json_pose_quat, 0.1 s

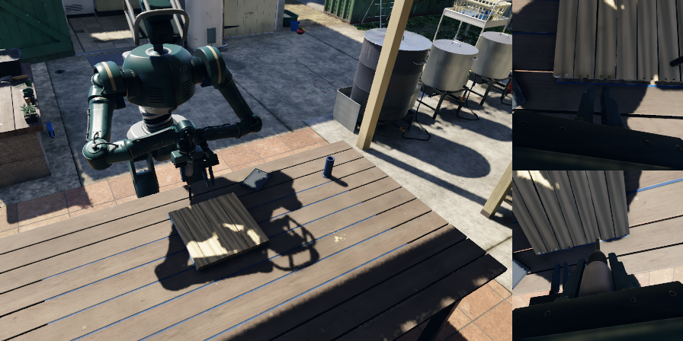R 387 -55 190, 1 0 -100, -6 -100 0, 34. L 344 60 77, 53 0 -85, -22 -97 -13, 12. Base. Camera 1442 -494 1104, -64 46 -61, 54 84 6
{"right": {"position": [0.387, -0.055, 0.190], "rotation": [0.001, 1.000, -0.030, 0.004], "gripper": 0.034}, "left": {"position": [0.344, 0.060, 0.077], "rotation": [0.034, -0.953, 0.123, -0.275], "gripper": 0.012}, "base": [0.000, 0.000, 0.000]}

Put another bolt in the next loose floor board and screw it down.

{"right": {"position": [0.384, -0.005, 0.180], "rotation": [-0.002, 1.000, -0.030, 0.005], "gripper": 0.024}, "left": {"position": [0.340, 0.093, 0.082], "rotation": [0.109, -0.918, 0.273, -0.267], "gripper": 0.015}}
